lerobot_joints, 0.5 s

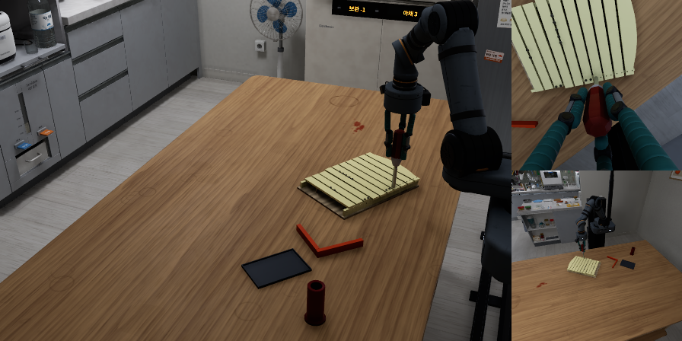R joints 0 55 25 107 -15 56 113, 417 -292 150, 0 -2 -100, -4 -100 2, 32. Torso joints 710. Base. Camera 192 1249 945, 34 -80 -49, -92 -39 -2
{"j1.pos": -0.3, "j2.pos": 55.5, "j3.pos": 25.0, "j4.pos": 106.6, "j5.pos": -15.5, "j6.pos": 55.5, "j7.pos": 112.8, "grip.pos": 25, "t1.pos": 709.9, "forward.pos": 0.0, "left.pos": 0.0, "turn_left.pos": 0.0}

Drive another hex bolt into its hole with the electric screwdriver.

{"j1.pos": -0.5, "j2.pos": 55.8, "j3.pos": 25.8, "j4.pos": 106.9, "j5.pos": -15.3, "j6.pos": 54.4, "j7.pos": 113.7, "grip.pos": 15, "t1.pos": 709.4, "forward.pos": 0.0, "left.pos": 0.2, "turn_left.pos": 0.0}
